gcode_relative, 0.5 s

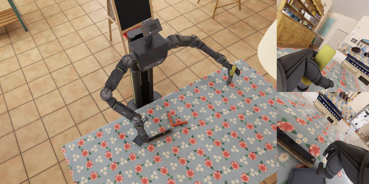R 557 -345 816, 5 -1 -100, 99 -9 5, 12, tips 14 22 90, 14 57 92, 5 36 62, -9 34 55, -18 33 50. L 458 614 912, 83 -51 -21, -54 -84 -10, 66, tips 12 0 104, 18 -79 105, 4 -79 105, -11 -79 102, -23 -79 90. Base. Camera 1294 -691 2513, -55 25 -80, 49 87 -6

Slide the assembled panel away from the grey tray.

T1 G91 G1 X0.0 Y0.0 Z0.0 A0.0 B0.0 C0.0 S12.0
T2 G91 G1 X-61.1 Y36.2 Z-1.0 A0.0 B0.0 C0.0 S66.6
